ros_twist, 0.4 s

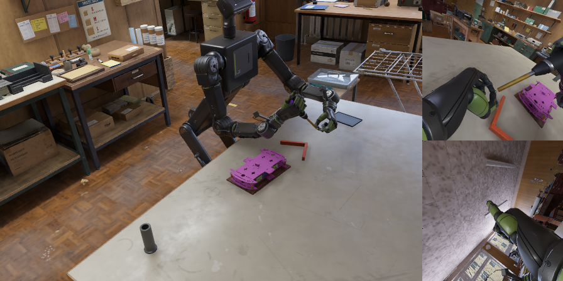R 489 -136 1080, 0 78 62, 92 -24 30, 0, tips 66 95 80, 22 42 74, 5 40 73, -12 38 72, -28 41 73. L 559 -65 865, -31 -81 -50, -92 39 -5, 0, tips 19 -40 106, 20 -53 107, 6 -45 63, -10 -43 56, -22 -42 51. Base. Camera 1198 -1470 1759, -59 62 -52, 76 64 -9

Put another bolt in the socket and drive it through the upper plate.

right_twist: {linear: {x: -0.057, y: 0.030, z: 0.000}, angular: {x: 0.00, y: 0.00, z: 0.00}}
right_gripper: {position: 0.000}
right_thumb: {thumb_x: 0.000, thumb_y: 0.000, thumb_z: 0.000}
right_index: {index_x: 0.000, index_y: 0.000, index_z: 0.000}
right_middle: {middle_x: 0.000, middle_y: 0.000, middle_z: 0.000}
right_ring: {ring_x: 0.000, ring_y: 0.000, ring_z: 0.000}
right_little: {little_x: 0.000, little_y: 0.000, little_z: 0.000}
left_twist: {linear: {x: -0.054, y: 0.031, z: 0.003}, angular: {x: 0.00, y: 0.00, z: 0.00}}
left_gripper: {position: 0.000}
left_thumb: {thumb_x: 0.000, thumb_y: 0.000, thumb_z: 0.000}
left_index: {index_x: 0.000, index_y: 0.000, index_z: 0.000}
left_middle: {middle_x: 0.000, middle_y: 0.000, middle_z: 0.000}
left_ring: {ring_x: 0.000, ring_y: 0.000, ring_z: 0.000}
left_little: {little_x: 0.000, little_y: 0.000, little_z: 0.000}
cmd_vel: {linear: {x: 0.000, y: 0.000}, angular: {z: 0.000}}
